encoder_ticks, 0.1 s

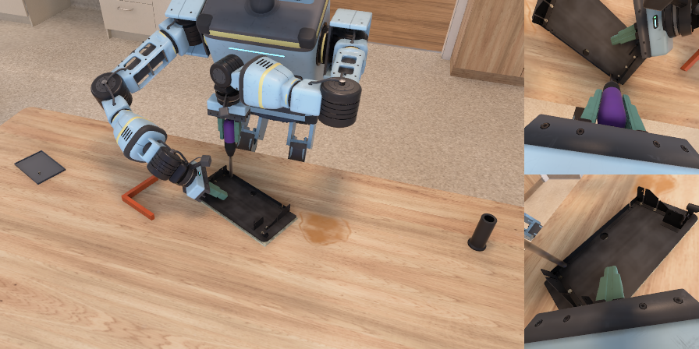R joints 94 30 -90 89 -64 60 -77, 438 -13 31, -36 63 -69, 87 50 0, 0. L joints 120 10 -89 117 -87 89 -74, 338 -23 174, -1 0 -100, 0 -100 0, 34. Torso joints 396. Base. Camera 1341 382 942, -73 -22 -65, -30 95 1
3119,2388,1025,3058,1315,2726,1175,0,3412,2163,1032,3374,1056,3066,1211,34,396,0,0,2048

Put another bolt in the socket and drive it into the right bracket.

3117,2386,1025,3056,1314,2726,1173,0,3408,2163,1027,3373,1051,3064,1211,25,396,0,0,2048
